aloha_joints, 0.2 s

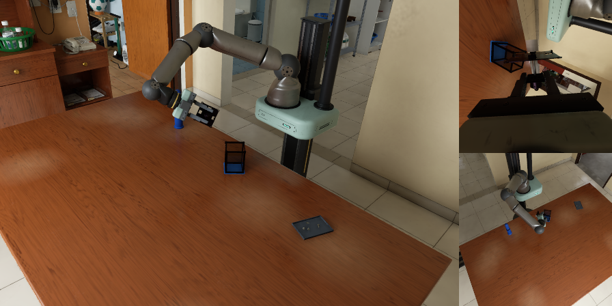R joints 49 68 61 83 -7 100 -56, 476 -15 220, -67 59 -44, -56 -2 83, 35. Torso joints 535. Base. Camera 1295 959 848, -59 -61 -53, -73 68 4
[0.847, 1.195, 1.067, 1.450, -0.131, 1.751, -0.973, 0.32, 0.535, 0.000, 0.000, 0.000]

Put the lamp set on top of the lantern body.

[0.861, 1.233, 1.113, 1.486, -0.122, 1.742, -1.067, 0.23, 0.535, 0.000, 0.000, 0.000]
